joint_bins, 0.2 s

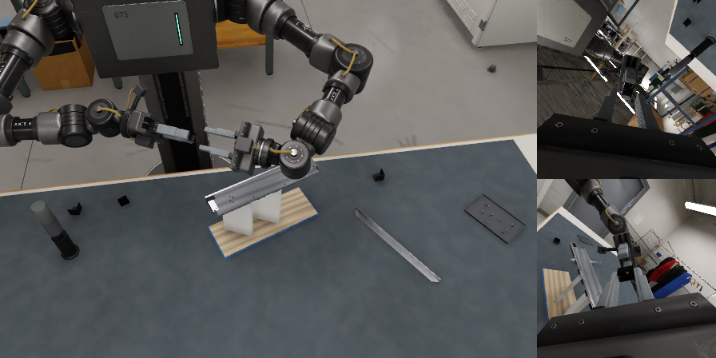R joints 74 30 -90 125 8 -29 12, 496 78 345, 42 91 0, 45 -21 87, 27. L joints 81 44 -86 87 -17 72 100, 514 127 346, -43 -90 0, 78 -37 -50, 33. Torso joints 705. Base. Camera 1236 157 1099, -61 10 -78, 15 99 1

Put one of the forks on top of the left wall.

128 128 128 128 128 128 128 55 127 126 129 129 128 125 129 75 128 128 128 128
